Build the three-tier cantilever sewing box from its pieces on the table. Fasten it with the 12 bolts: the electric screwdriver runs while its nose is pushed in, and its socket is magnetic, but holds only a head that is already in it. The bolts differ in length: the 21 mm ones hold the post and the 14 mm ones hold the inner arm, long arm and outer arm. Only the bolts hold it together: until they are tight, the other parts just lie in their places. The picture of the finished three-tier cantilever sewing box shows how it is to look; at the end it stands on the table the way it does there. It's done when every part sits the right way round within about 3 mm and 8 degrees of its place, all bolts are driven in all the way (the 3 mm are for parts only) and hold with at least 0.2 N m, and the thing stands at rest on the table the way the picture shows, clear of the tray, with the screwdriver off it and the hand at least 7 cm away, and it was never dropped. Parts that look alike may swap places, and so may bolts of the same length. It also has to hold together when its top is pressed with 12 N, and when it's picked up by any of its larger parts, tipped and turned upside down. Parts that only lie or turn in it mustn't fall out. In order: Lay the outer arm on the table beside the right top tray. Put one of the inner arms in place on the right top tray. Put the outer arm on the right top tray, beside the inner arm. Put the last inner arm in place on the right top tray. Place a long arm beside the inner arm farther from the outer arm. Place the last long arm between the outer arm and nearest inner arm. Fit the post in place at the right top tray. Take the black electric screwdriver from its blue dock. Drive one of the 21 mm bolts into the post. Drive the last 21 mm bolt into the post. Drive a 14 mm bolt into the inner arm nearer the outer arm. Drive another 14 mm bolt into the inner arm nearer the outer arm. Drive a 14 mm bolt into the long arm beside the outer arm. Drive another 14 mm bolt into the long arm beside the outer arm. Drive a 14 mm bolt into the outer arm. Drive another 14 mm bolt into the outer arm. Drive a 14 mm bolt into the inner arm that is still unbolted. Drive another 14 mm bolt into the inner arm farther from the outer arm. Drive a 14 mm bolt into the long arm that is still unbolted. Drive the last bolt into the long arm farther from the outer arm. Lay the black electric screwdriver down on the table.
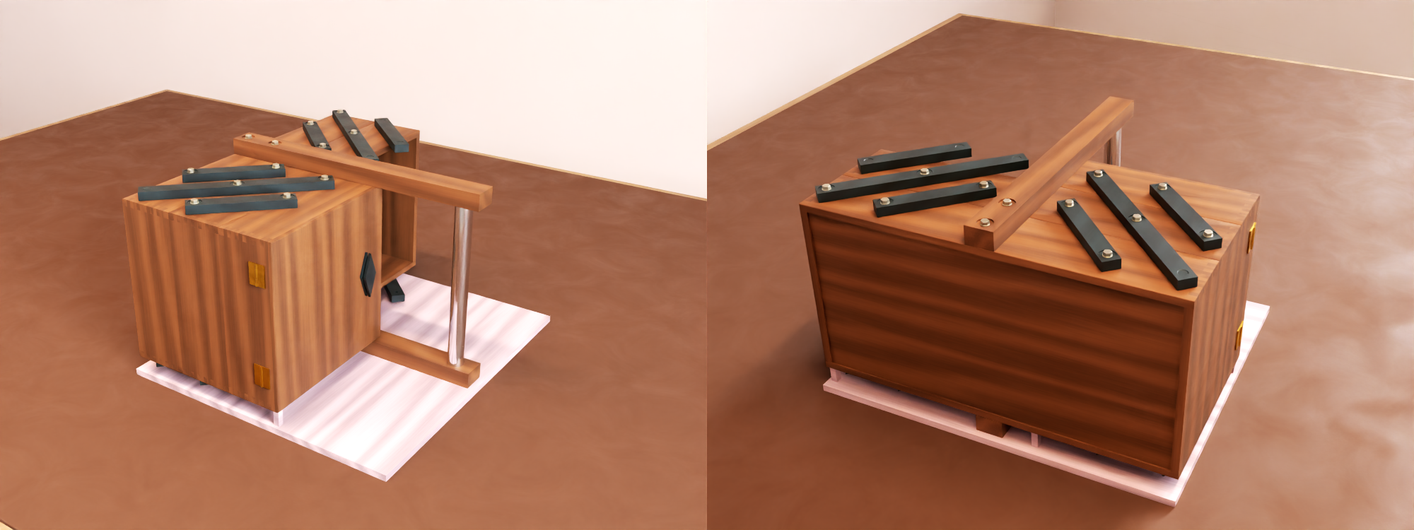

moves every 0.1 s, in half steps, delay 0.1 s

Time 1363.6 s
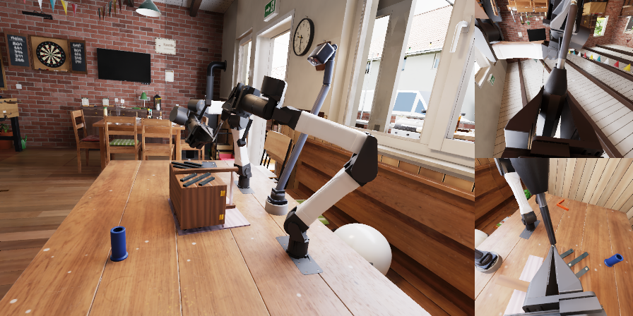C514 R483537476547541422430464439001 L486510474437485576426480435034

R518462504488496495500 L495478493
R512462505493498493500 L495482493501496508500
L492486495501496506500
R514458505488496495500 L492488495
R519452510482492498500
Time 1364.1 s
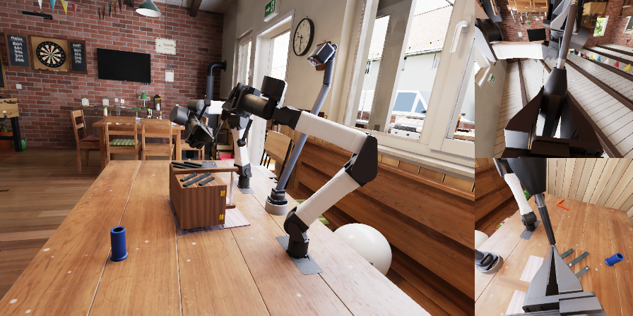C514 R483537476547541422429465439001 L486511474437485576426480435034

R521448512478490500500
R523448512476488500500
R521450512478490500500
R515456512484494500500
R511460509488496499500
R509460509
R511458509486496499500
R517452514480492500500
R520448516476488502500
R520448516474488503500
R519450514476490502500
